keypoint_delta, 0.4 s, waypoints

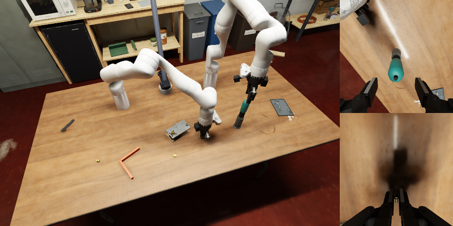R 146 893 581, 0 100 0, 26 0 -96, 8. L 370 660 662, 0 100 0, 26 0 97, 66. Camera 923, -4 76 65, 100 5 0

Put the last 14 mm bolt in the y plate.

R448459487549493522554493542 L500500500
